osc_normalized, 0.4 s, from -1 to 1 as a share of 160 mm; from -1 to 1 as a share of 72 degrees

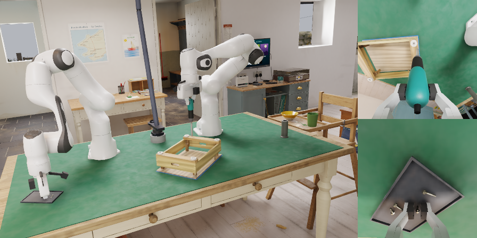R 421 -683 17, 1 -1 -100, 100 8 1, 10. L 287 111 296, -1 0 -100, -52 85 1, 35. Camera 1746 -580 650, -89 37 -27, 40 91 -6

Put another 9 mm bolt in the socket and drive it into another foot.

[0.001, 0.007, -0.006, 0.000, 0.000, 0.000, 0.75, 0.000, 0.000, 0.000, 0.000, 0.000, 0.000, 0.38]
